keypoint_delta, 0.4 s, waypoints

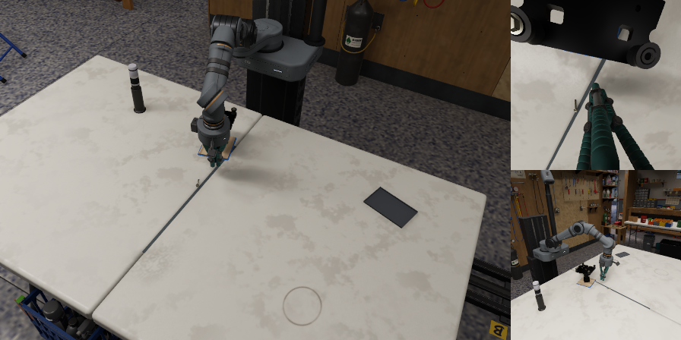R -94 1048 1078, -1 99 15, 74 -9 66, 7. Base. Camera 1098, 3 71 71, 100 -4 0

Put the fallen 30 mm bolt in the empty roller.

R490496492510502477488501501 B500500500
